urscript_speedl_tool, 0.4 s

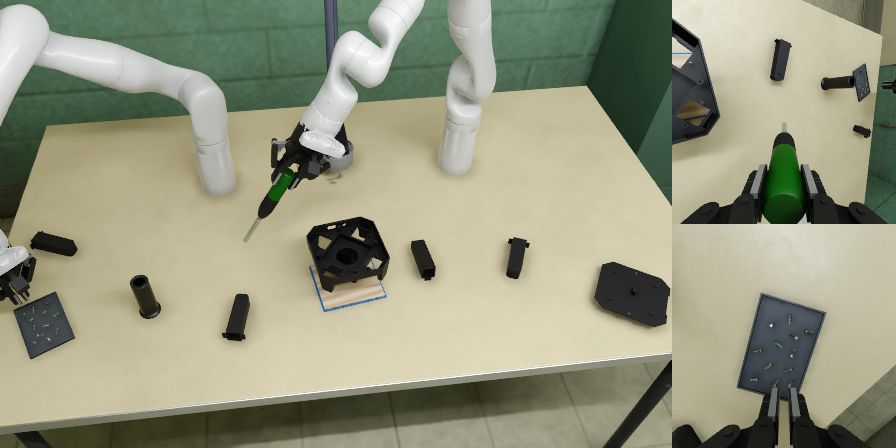R -680 1018 755, 0 100 0, -65 0 -76, 8. L -109 848 929, -49 87 -5, -86 -49 -10, 31. Camera 1121, 0 73 68, 100 1 0

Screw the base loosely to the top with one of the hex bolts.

speedl(in_tool([0.024, 0.005, 0.013, 0.07, -0.17, 0.94]), a=5) # right
rq_move(228) # right
speedl(in_tool([0.000, 0.000, 0.000, 0.00, 0.00, 0.00]), a=5) # left
rq_move(255) # left
